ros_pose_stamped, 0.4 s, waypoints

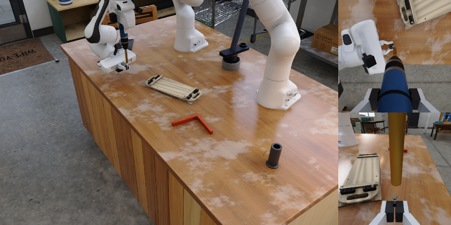R 564 -178 97, -19 97 -14, 98 19 0, 2. L 564 -163 313, -2 0 -100, 0 100 0, 37. Camera 1173 1180 917, -43 -67 -60, -84 55 -2
right_pose: {position: {x: 0.5638, y: -0.1783, z: 0.0971}, orientation: {x: -0.483, y: -0.582, z: -0.416, w: 0.505}}
right_gripper: {position: 0.0018}
left_pose: {position: {x: 0.5639, y: -0.1626, z: 0.3126}, orientation: {x: -0.002, y: -1.000, z: -0.001, w: 0.010}}
left_gripper: {position: 0.0368}

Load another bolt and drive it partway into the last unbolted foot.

right_pose: {position: {x: 0.5612, y: -0.1702, z: 0.0962}, orientation: {x: -0.483, y: -0.583, z: -0.418, w: 0.503}}
right_gripper: {position: 0.0000}
left_pose: {position: {x: 0.5641, y: -0.1621, z: 0.3143}, orientation: {x: -0.001, y: -1.000, z: -0.001, w: 0.011}}
left_gripper: {position: 0.0000}
